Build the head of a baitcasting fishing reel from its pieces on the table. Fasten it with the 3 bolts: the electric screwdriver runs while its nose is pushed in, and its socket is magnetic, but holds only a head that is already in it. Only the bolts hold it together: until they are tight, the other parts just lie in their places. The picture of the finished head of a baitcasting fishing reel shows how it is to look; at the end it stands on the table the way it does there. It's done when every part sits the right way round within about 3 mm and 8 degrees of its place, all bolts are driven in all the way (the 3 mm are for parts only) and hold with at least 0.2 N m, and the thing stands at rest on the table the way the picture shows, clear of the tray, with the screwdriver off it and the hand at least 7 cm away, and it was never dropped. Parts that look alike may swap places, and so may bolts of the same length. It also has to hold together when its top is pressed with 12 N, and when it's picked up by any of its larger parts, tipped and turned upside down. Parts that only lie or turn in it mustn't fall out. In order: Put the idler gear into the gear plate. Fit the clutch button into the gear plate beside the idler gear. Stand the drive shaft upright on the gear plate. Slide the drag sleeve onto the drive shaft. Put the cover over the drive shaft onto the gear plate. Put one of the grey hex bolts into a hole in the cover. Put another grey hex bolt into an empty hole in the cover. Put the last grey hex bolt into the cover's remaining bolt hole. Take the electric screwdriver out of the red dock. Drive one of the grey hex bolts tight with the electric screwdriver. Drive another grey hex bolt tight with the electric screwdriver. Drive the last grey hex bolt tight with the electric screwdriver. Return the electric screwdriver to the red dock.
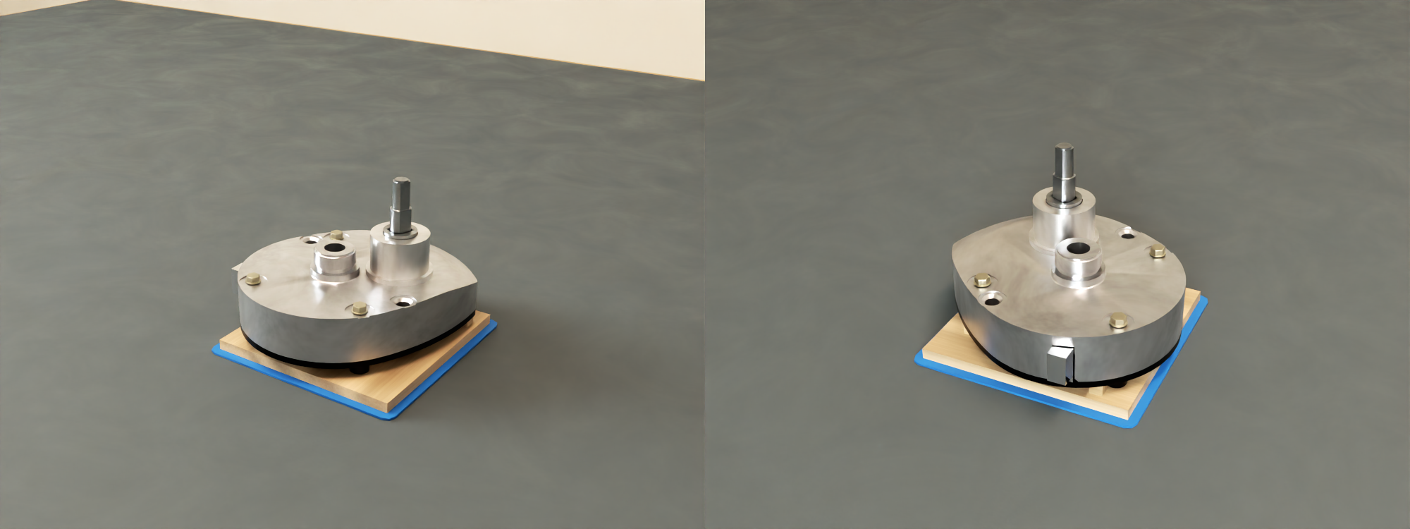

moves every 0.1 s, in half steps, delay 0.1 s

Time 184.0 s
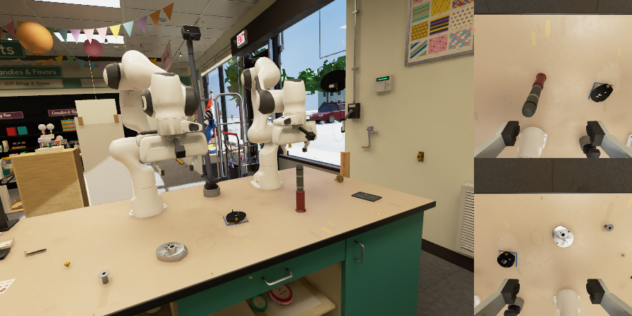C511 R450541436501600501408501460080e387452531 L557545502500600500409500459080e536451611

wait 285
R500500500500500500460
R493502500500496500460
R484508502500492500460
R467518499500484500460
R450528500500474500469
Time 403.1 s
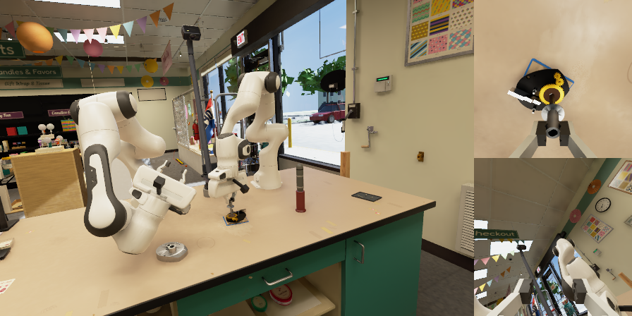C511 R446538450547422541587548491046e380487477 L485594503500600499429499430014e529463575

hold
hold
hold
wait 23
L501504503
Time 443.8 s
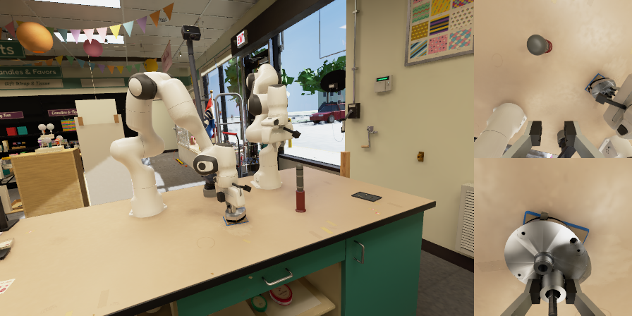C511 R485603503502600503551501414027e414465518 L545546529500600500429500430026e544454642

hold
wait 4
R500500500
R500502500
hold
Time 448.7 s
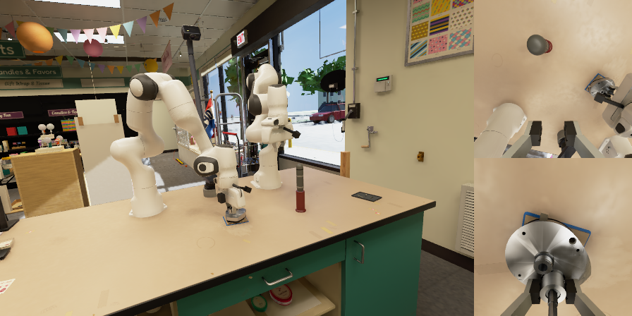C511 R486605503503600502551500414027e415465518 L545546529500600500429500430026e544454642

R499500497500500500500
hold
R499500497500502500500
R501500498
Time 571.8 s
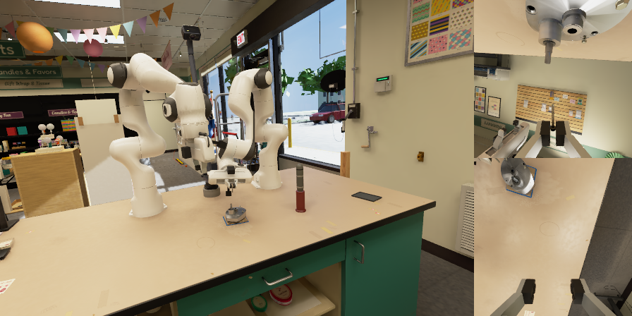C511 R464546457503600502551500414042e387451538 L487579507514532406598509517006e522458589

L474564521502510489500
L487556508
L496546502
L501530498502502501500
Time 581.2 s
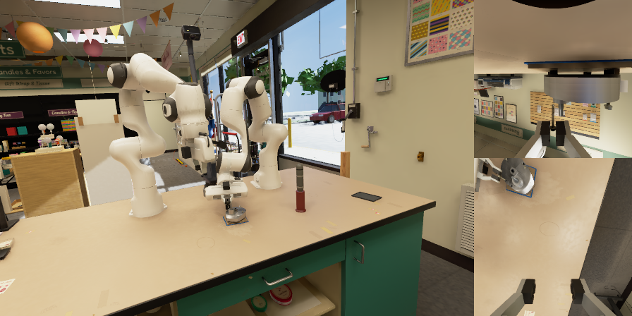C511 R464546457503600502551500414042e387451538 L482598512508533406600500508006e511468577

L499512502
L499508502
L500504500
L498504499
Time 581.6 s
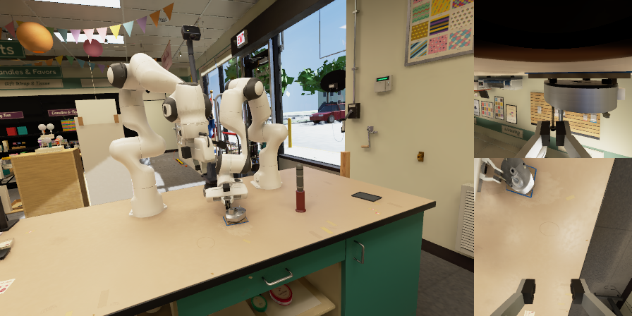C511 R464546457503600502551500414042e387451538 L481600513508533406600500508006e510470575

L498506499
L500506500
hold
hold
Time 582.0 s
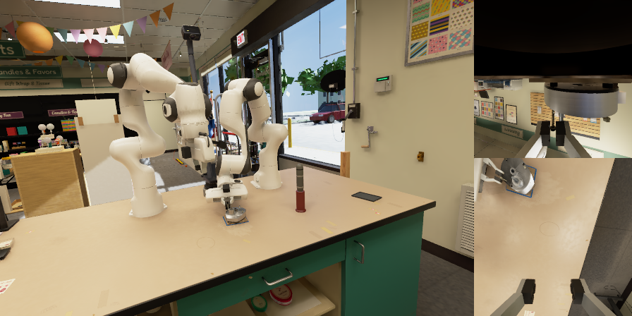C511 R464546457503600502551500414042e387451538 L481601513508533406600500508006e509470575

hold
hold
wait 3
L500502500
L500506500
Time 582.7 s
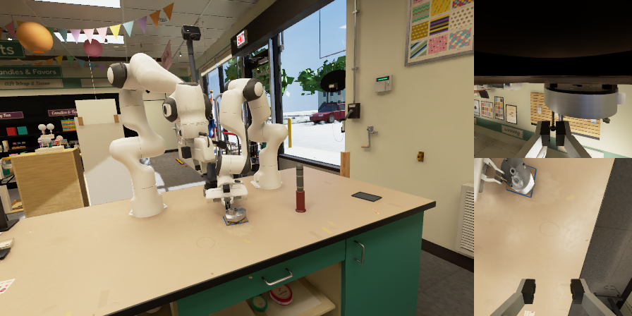C511 R464546457503600502551500414042e387451538 L481601512508533406600500508006e509470575

L500508500
L500508500
L500506500
hold
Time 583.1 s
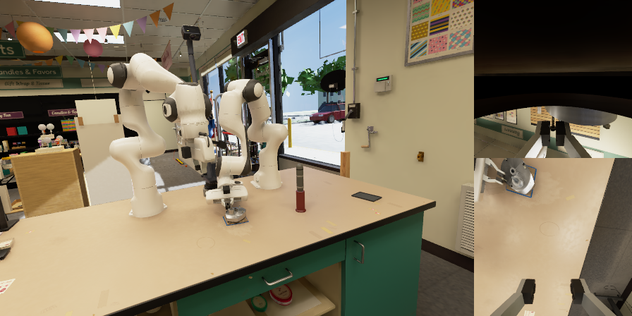C511 R464546457503600502551500414042e387451538 L481603512508533406600500508006e509472574

hold
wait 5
L498500499500500500514
L498500499500500500505
hold
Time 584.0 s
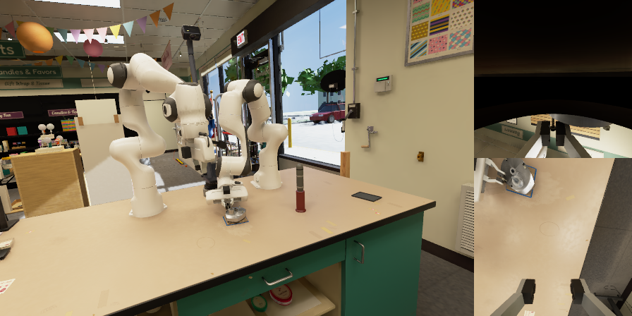C511 R464546457503600502551500414042e387451538 L481603512508533406600500508006e508472573

hold
hold
hold
L502498501
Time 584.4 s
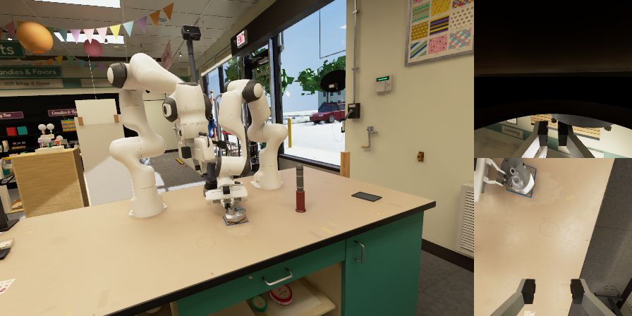C511 R464546457503600502551500414042e387451538 L481603512508533406600500508011e508472573

L499494504
L500484507
L501470510
L499454512
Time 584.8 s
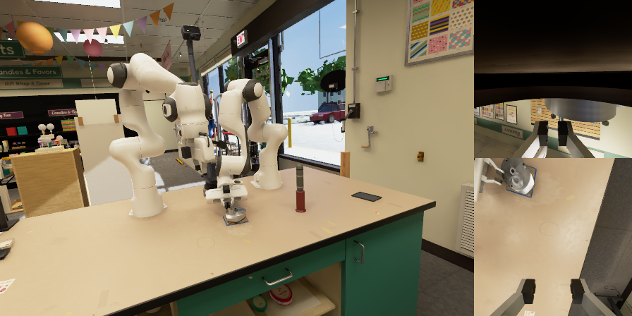C511 R464546457503600502551500414042e387451538 L481601514508533406600500508011e510469576

L497440515
L497438515
L498450513
L499468509
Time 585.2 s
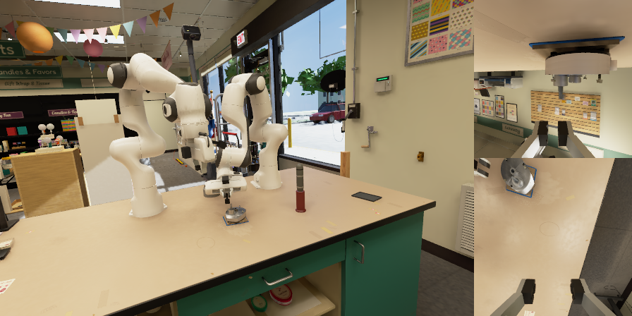C511 R464546457503600502551500414042e387451538 L481589517508533406600500508011e516461587

hold
hold
hold
hold
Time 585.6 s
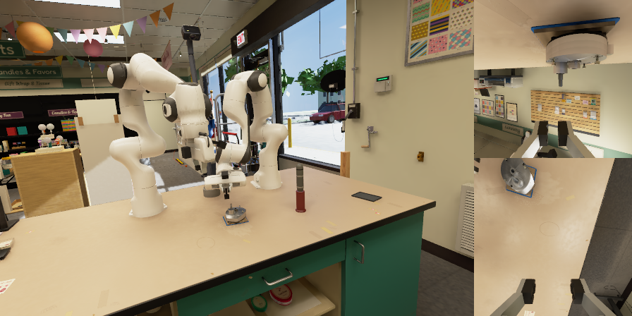C511 R464546457503600502551500414042e387451538 L481586518508533406600500508011e517460588

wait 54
R489498495 L503494499500500500539
R467496488 L506486499502500501500
R451498479 L511470498503498502500
R448500477 L516452498507494504500
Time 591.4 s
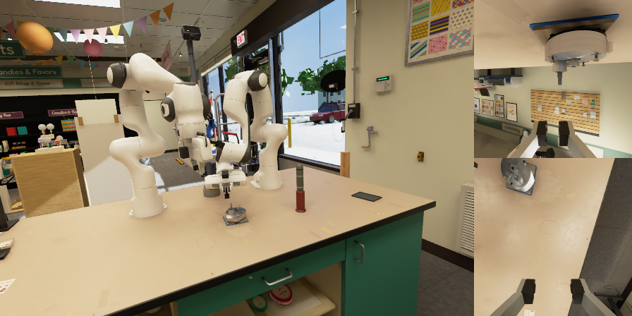C511 R461546456503600502551500414042e386451539 L481585517508534406600500508021e518459590

R461502483 L522432496508492506500
R479500491 L530418491510492507500
L538410487512490508500
L538408487513490509500
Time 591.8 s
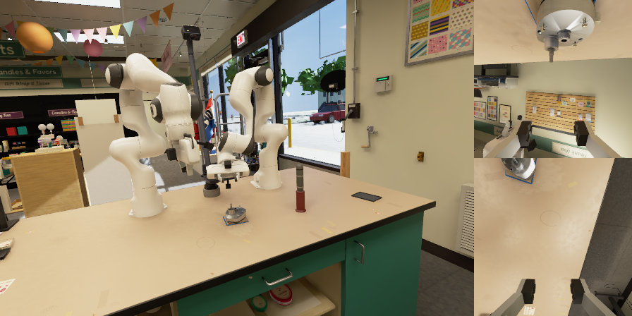C511 R453546453504600502551500414042e384451540 L486572517511539409599503513050e529453603

L538410487513490509500
L536410486513488509500
L537412484515486510500
L540416483517486511500e544508563
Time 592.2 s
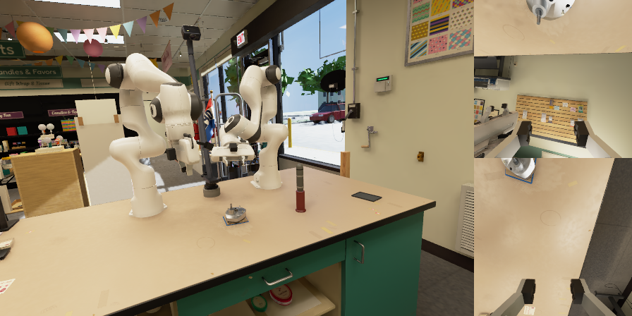C511 R453546453503600502551500414042e384451540 L495550514516549415597508523050e543451626

L549424485520484513500
L560432485523482516500
L571444487525478517500
L580462491525476519500
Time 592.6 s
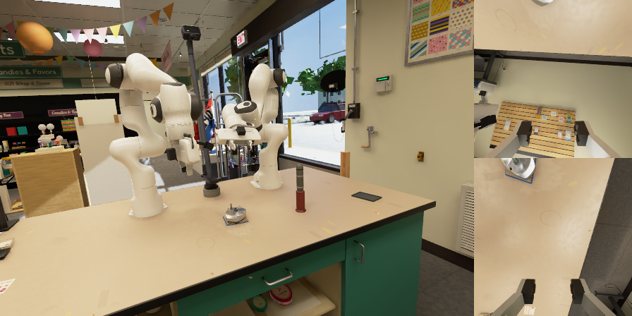C511 R453546453503600502551500414042e384451540 L505536511520562424593512534050e550453635

L587478496529474522500
L593492497532472521500
L594502500533470522500e540510501
L593510505533470522500
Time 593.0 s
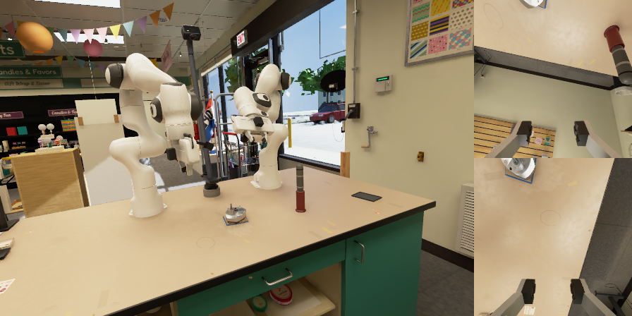C511 R453546453503600502551500414042e384451540 L526531510521582446581516557050e561456640

L591516508533470522500
L589524511534472521500
L588532516534472521500
L588538523534470521500
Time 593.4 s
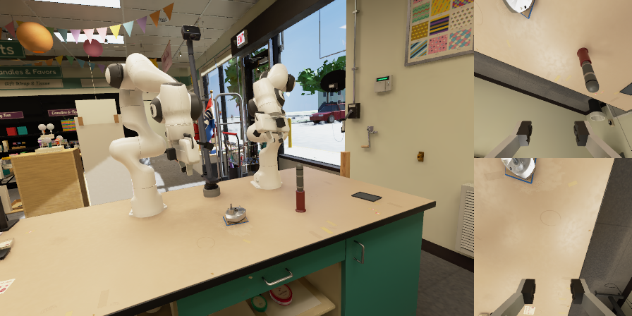C511 R453546453503600502551500414042e384451540 L545535512514595472564512576050e565456638

L580536525530472520500
L568528521527478518500
L549520516521484512500
L534514511514488507500
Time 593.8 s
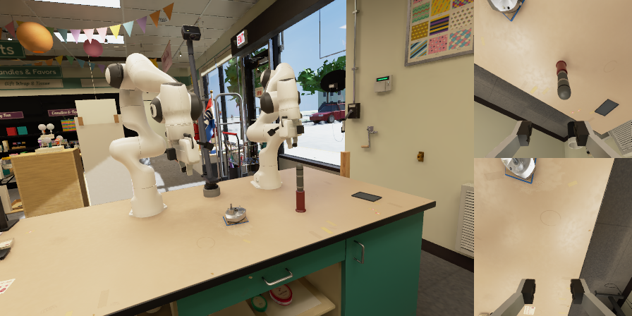C511 R453546453503600502551500414042e384451540 L561542517502600495548503588050e565455634

L517508507509492504500
L508504503
L500502500500500500500
L500500500
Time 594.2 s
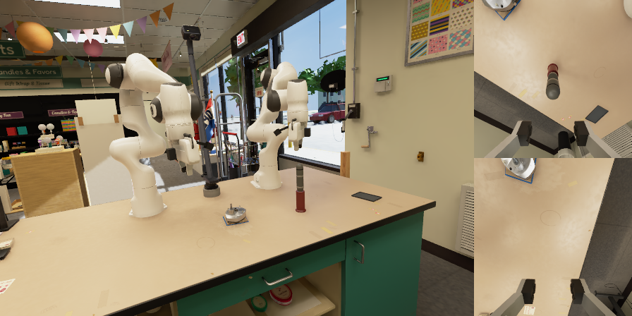C511 R453546453503600502551500414042e384451540 L564544518500600501544499590050e565455632

hold
hold
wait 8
L500502500
L501514498
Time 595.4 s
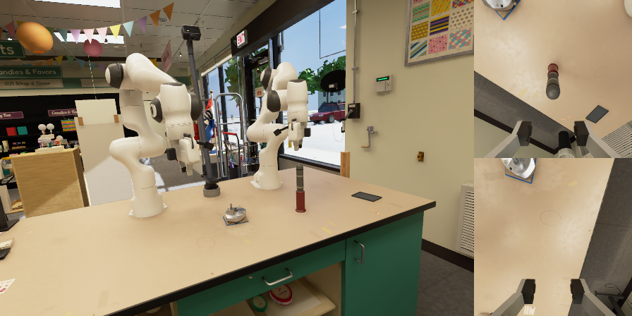C511 R453546453503600502551500414042e384451540 L564544518500600500544500590050e565455633

L503530495
L505546496
L506554499
L502546501e498496477
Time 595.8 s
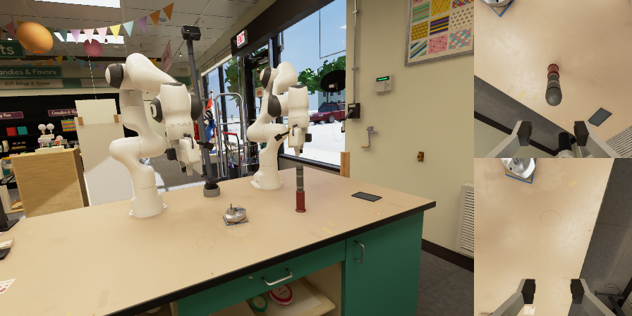C511 R453546453503600502551500414042e384451540 L565552518500600501544500590050e563454627

L501532503
L500516500
hold
hold
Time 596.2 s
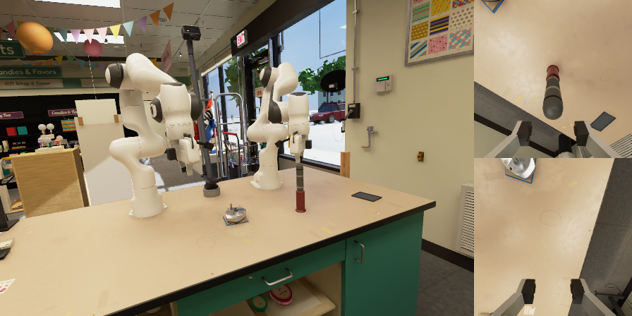C511 R453546453503600502551500414042e384451540 L565557518500600500544500590050e563454625

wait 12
L500502500
L500510500
L500518500
L498530499
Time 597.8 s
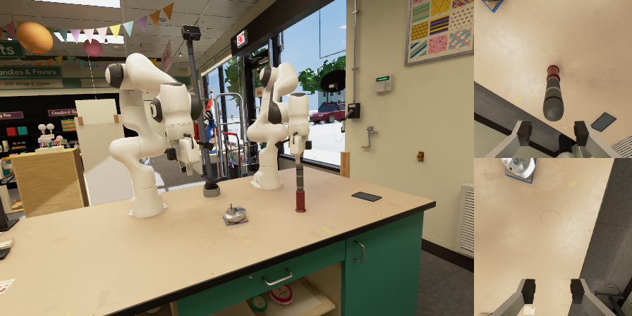C511 R453546453503600502551500414042e384451540 L565559518500600500544500590050e563453624

L498536499
L498538499
L498534499
L499528502
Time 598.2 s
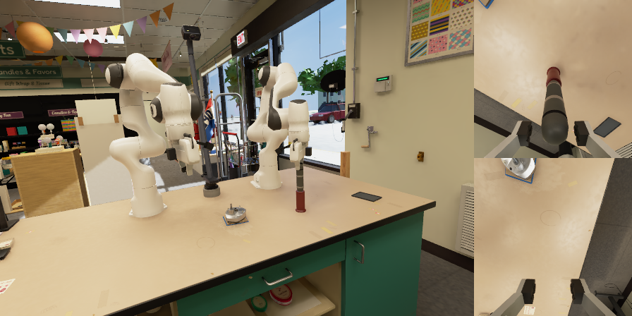C511 R453546453503600502551500414042e384451540 L565565517500600500544500590050e561453619

L502520501
L500512500
L500508500
hold
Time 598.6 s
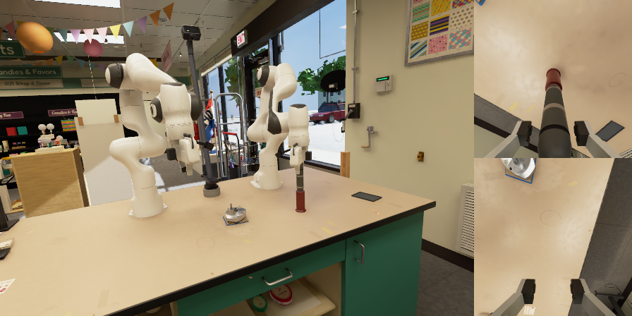C511 R453546453503600502551500414042e384451540 L565569518500600500544500590050e559452615

hold
L500500500500500500460
L500500500501500498460
L500500500501500498460
L500500500500500500460
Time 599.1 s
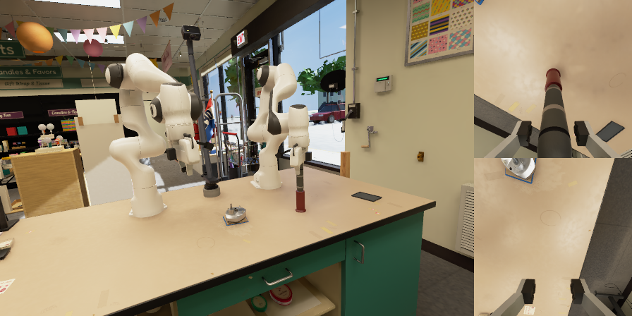C511 R453546453503600502551500414042e384451540 L565570518500600501544499590045e558452615

L500500500500500500490
L500500500500500500490
L500500500500500500490
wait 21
L500498500
L500496500
L502488501
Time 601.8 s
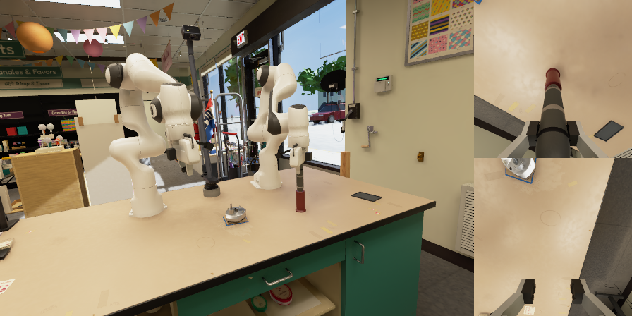C511 R453546453503600502551500414042e384451540 L565570518500600501544499590032e558452615

L503478499
L501466498
L500452500
L499438502
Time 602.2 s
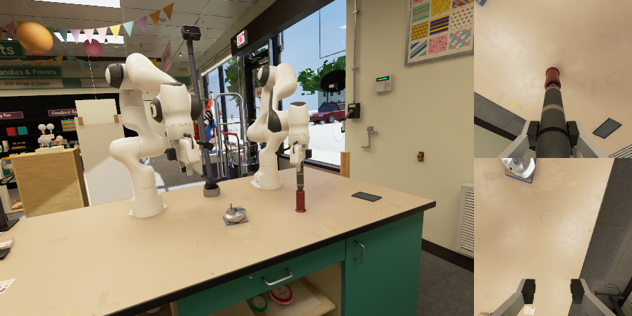C511 R453546453503600502551500414042e384451540 L565566518500600501544499590032e560452618

L499428502
L494424498500502500500
L485424497499504502500
L471436497500512500500e518510527
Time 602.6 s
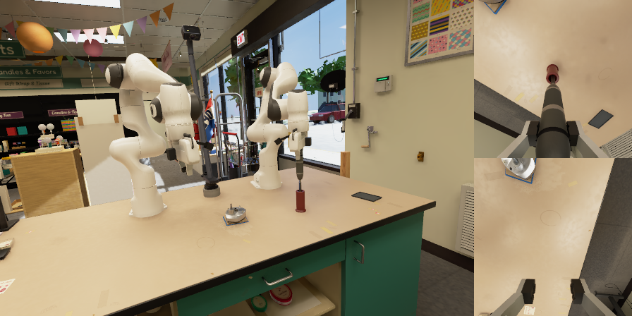C511 R453546453503600502551500414042e384451540 L564550518500600500545499589032e564454630

L455454499500520500500
L435474500500528500500
L420490502500536500500
L408502501502540501500
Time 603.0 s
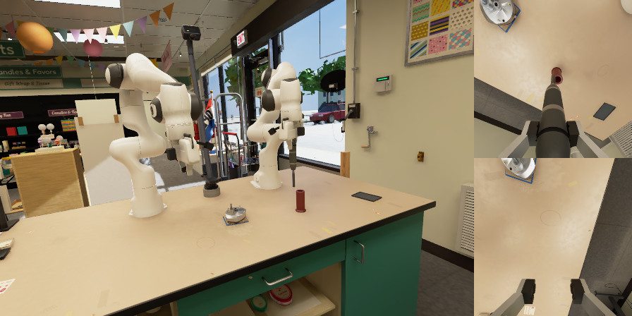C511 R453546453503600502551500414042e384451540 L555542518501600500556500583032e566456632

L403508500502542501500
L402508499500542500500
L401506501500542500500
L399502500499542502500
